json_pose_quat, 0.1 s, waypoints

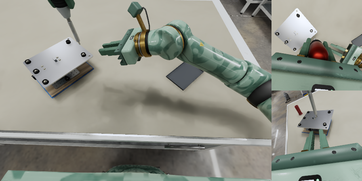R 515 108 170, 24 90 -36, 96 -28 -5, 16. L 555 202 288, 27 -2 -96, -9 -100 0, 36. Base. Camera 200 2 451, 51 1 -86, 3 -100 0
{"right": {"position": [0.515, 0.108, 0.170], "rotation": [0.356, -0.669, -0.484, -0.437], "gripper": 0.016}, "left": {"position": [0.555, 0.202, 0.288], "rotation": [0.006, 0.989, -0.045, 0.137], "gripper": 0.036}, "base": [0.000, 0.000, 0.000]}

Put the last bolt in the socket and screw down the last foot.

{"right": {"position": [0.513, 0.087, 0.174], "rotation": [0.346, -0.699, -0.479, -0.403]}, "left": {"position": [0.568, 0.215, 0.282], "rotation": [0.012, 0.987, -0.090, 0.136], "gripper": 0.000}}
